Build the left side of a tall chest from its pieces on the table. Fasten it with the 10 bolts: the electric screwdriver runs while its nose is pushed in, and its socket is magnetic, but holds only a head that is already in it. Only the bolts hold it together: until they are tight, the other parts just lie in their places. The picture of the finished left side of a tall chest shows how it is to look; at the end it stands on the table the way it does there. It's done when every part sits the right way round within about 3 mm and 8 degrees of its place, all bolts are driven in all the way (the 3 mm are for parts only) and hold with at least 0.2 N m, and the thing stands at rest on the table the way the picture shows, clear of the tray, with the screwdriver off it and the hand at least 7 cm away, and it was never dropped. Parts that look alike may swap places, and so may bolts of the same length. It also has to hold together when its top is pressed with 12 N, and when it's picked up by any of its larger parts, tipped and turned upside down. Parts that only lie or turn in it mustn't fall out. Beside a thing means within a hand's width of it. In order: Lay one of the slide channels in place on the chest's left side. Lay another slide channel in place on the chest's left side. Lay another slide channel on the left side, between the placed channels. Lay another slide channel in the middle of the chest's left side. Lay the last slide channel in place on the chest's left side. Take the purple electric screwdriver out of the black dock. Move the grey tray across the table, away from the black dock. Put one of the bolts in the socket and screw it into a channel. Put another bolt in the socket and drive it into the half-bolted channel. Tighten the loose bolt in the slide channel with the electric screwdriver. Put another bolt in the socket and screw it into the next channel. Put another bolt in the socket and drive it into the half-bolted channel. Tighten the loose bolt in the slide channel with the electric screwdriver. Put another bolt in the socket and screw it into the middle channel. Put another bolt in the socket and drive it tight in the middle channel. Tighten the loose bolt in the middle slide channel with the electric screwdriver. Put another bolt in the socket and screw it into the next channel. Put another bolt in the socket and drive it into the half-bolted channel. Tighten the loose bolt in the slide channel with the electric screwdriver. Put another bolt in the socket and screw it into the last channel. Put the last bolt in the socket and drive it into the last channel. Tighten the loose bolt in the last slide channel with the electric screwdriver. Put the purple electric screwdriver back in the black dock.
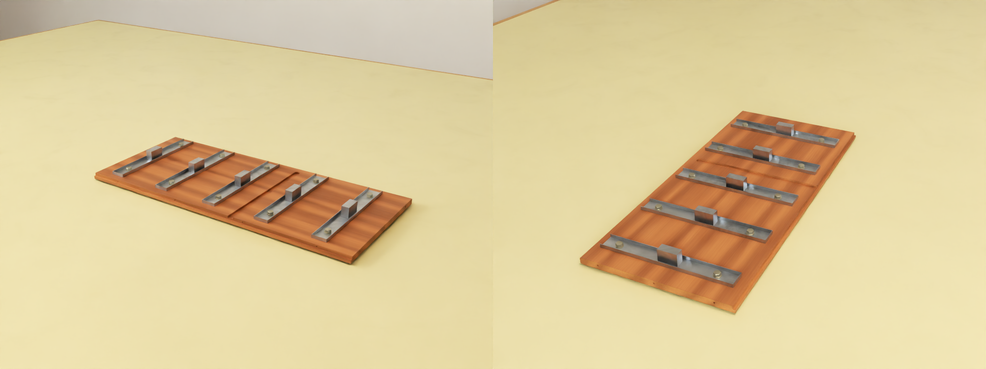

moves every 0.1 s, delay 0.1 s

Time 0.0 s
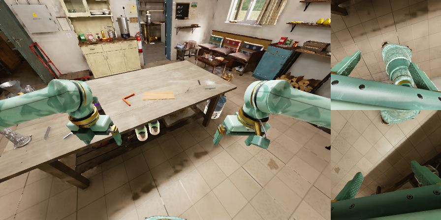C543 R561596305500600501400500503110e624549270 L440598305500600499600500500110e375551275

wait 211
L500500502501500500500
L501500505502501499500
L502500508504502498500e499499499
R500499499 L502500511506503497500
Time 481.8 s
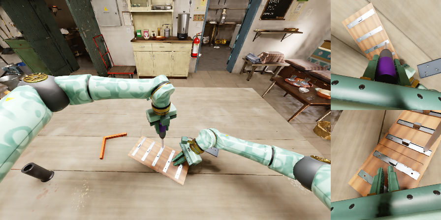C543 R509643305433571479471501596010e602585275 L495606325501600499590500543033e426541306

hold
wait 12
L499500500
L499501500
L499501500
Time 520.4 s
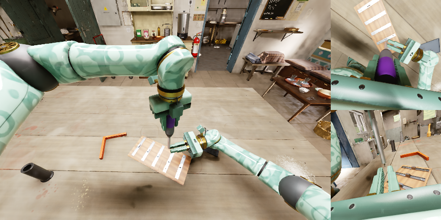C543 R505620311403503474474500597010e595599266 L502579309501600499590500543033e430525304

R506515490512489480500 L479521494
R501520485516484474500 L474530492
R499522483518479472500 L473534491
R500523483516476472500 L475533491
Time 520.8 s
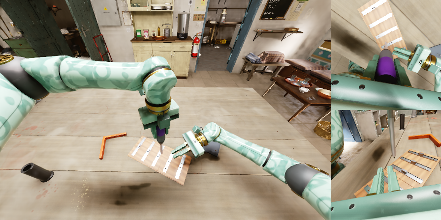C544 R507627306416538462456493590010e599591271 L493589307501600499590499543033e421530303

R501522484513476474500 L480529493
R502521486510478478500 L485523496
R501519490506485486500 L492515498
R500517495502492492500 L498508499
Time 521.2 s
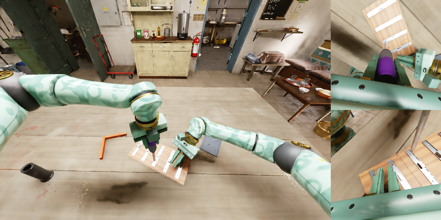C544 R507636300449569449428498569010e593582284 L485601305501600499590500543033e413538302

R500515498 L500502499
R500512499501499499500
R500509500
R500507500
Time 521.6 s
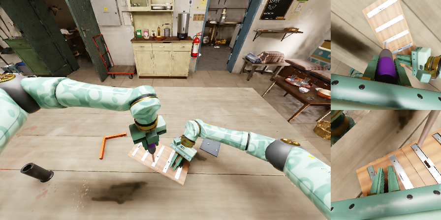C544 R507642299455572447425501566010e588582286 L485603304501600499590500543033e412539302

R500505500
R500506500500500500500
hold
hold
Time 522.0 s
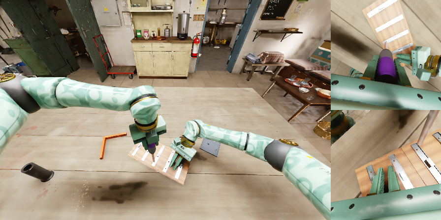C543 R507643299454571447425501566010e587583287 L485603305501600499590500543033e412539302

hold
hold
hold
hold
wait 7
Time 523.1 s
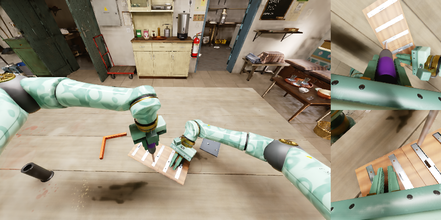C543 R507643299454571446425501566010e587583287 L485603305501600499590500543033e412539302

hold
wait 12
L500500501
L500502501
L500504501
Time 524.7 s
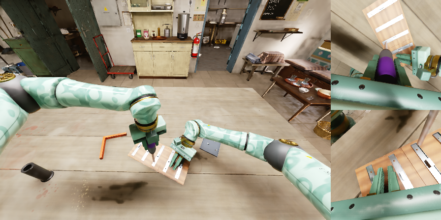C543 R507643299454571446425501566010e587583287 L485603305501600499590500543033e412539302

L500504501
L501503501
L501502500
L500502500
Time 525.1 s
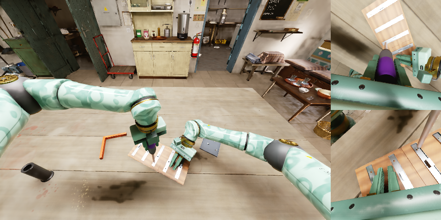C543 R507643299454571446425501566010e587583287 L485605305501600499590500543033e413540302

L500502500
L500501500
L500501500
L500501500
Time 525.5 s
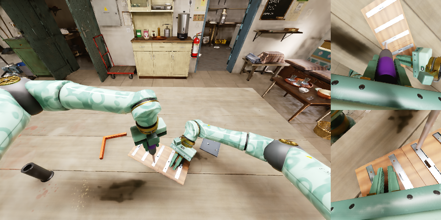C543 R507643299454571446425501566010e587583287 L485606305501600499590500543033e413541302

hold
hold
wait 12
L500500500
L500501500
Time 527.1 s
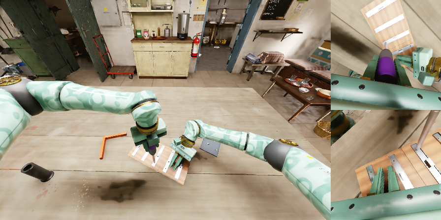C543 R507643299454571446425501566010e587583287 L485606305501600499590500543033e413541302

L500501500
L500501501
hold
hold
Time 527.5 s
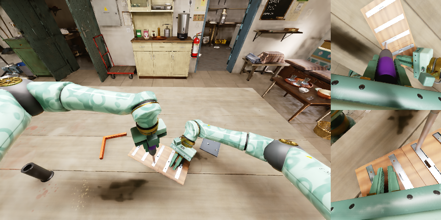C543 R507643299454571446425501566010e587583287 L485607305501600499590500543033e413542302

hold
hold
hold
hold
hold
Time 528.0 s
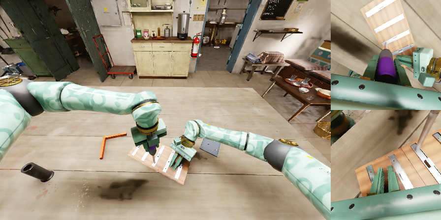C543 R507643299454571447425501566010e587583287 L485607305501600499590500543033e413542302

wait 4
L500501500
L500504500
L500506500
hold
L500504501
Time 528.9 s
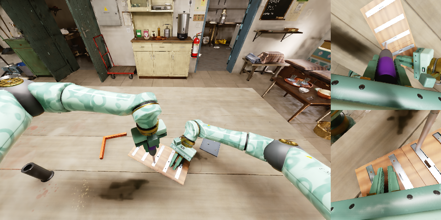C543 R507643300454571447425501566010e587583287 L485608305501600499590500543033e413542303

hold
hold
hold
hold
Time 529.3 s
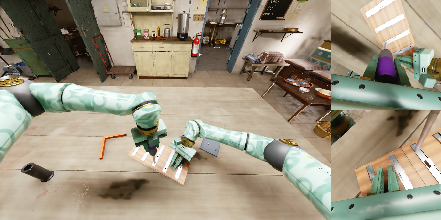C543 R507643300454571447425501566010e587583287 L485608305500600499590500543033e413542303

hold
hold
hold
hold
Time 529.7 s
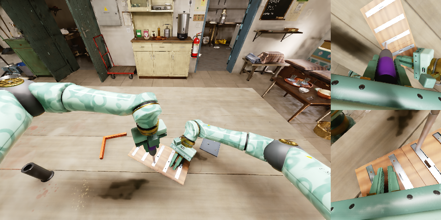C543 R507643300454571447425501566010e587583287 L485608305500600499590500543033e413542303

hold
hold
hold
L500502500
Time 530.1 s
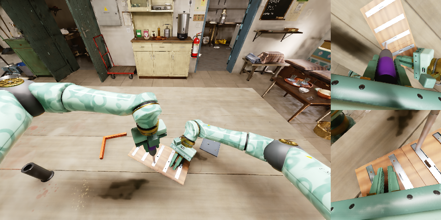C543 R507643300454571447425501566010e587583287 L485608305500600499590500543033e413542303

L500499500
L500498501
hold
hold
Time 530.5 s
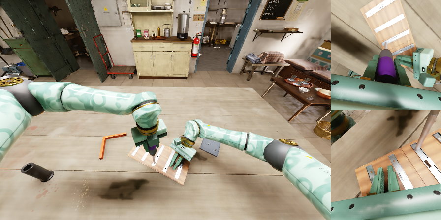C543 R507643299454571447425501566010e587583287 L485607305500600499590500543033e413542302

L500500500
hold
hold
hold
